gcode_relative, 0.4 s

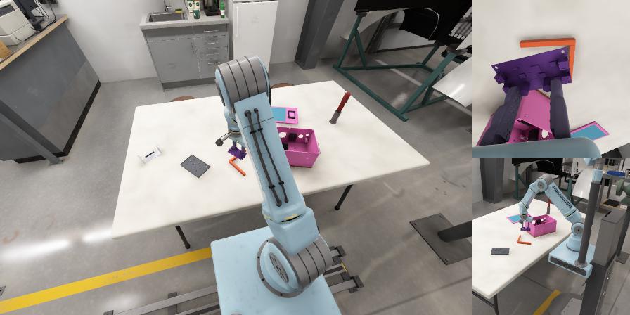R 569 24 940, 0 0 -100, 80 60 1, 38. Base. Camera 14 165 1564, 61 -16 -78, -25 -97 0

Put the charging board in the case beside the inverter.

G91 G1 X5.7 Y-94.2 Z0.7 A0.2 B0.5 C-15.4 S0.4
